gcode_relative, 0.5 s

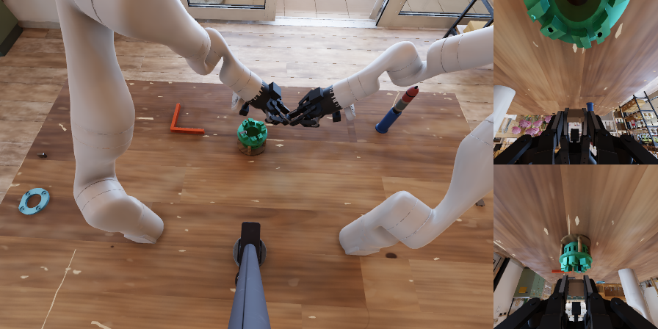R 404 -128 171, 0 71 -71, -100 0 0, 23. L 405 -87 182, 0 -69 -72, 100 1 -1, 38. Camera -97 3 806, 45 2 -89, 5 -100 0

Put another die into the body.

T1 G91 G1 X0.0 Y0.0 Z0.0 A0.0 B0.0 C0.0 S12.9
T2 G91 G1 X0.0 Y0.0 Z0.0 A0.0 B0.0 C0.0 S14.8
